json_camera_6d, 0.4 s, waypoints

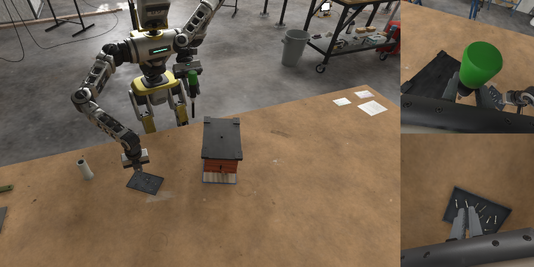R -280 176 1113, 0 71 71, 95 -21 22, 7. L -27 -164 966, 25 96 -9, -95 22 -23, 29. Base. Camera 960, 0 -71 -71
{"right": {"position": [-0.280, 0.176, 1.113], "rotation": [-0.305, -0.676, 0.671, 0.952, -0.213, 0.218], "gripper": 0.007}, "left": {"position": [-0.027, -0.164, 0.966], "rotation": [0.203, -0.147, -0.968, -0.946, 0.224, -0.233], "gripper": 0.029}, "base": [0.000, 0.000, 0.000]}

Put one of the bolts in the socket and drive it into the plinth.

{"right": {"position": [-0.280, 0.182, 1.118], "rotation": [-0.301, -0.674, 0.674, 0.954, -0.211, 0.215], "gripper": 0.009}, "left": {"position": [-0.027, -0.165, 0.964], "rotation": [0.203, -0.148, -0.968, -0.946, 0.224, -0.233], "gripper": 0.000}, "base": [0.000, 0.000, 0.000]}
